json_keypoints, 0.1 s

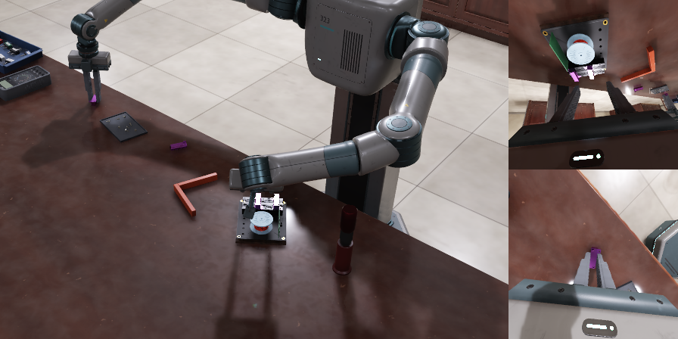R 480 -728 19, 0 0 -100, -58 81 0, 15. L 594 71 110, -56 -42 -71, 60 -80 0, 65. Base. Camera 1709 943 1217, -63 -50 -60, -63 77 2
{"right": {"points": [480.5, -727.5, 138.9, 490.4, -741.8, 18.9, 470.0, -713.2, 18.9]}, "left": {"points": [662.0, 121.8, 194.7, 619.8, 37.2, 109.6, 569.0, 105.0, 109.4]}, "base": [0.0, 0.0, 0.000]}

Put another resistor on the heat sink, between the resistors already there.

{"right": {"points": [480.2, -727.4, 158.9, 488.1, -738.9, 38.9, 471.7, -715.9, 39.0]}, "left": {"points": [661.6, 113.4, 193.8, 622.2, 21.6, 114.6, 571.9, 90.6, 106.1]}, "base": [0.0, -0.1, 0.000]}
